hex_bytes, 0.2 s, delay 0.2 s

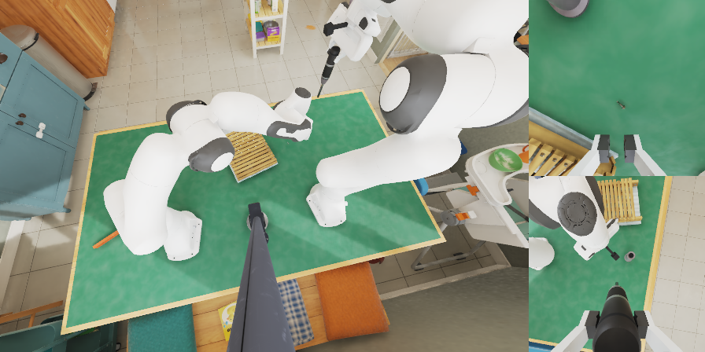R 266 463 683, -37 92 -15, -37 0 93, 36. L 134 812 552, -7 100 -4, 92 5 -40, 15. Camera 887, 0 93 36, 100 0 0

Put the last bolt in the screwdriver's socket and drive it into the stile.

7FF800800800800800FFF80E8038247DF81F623C3E
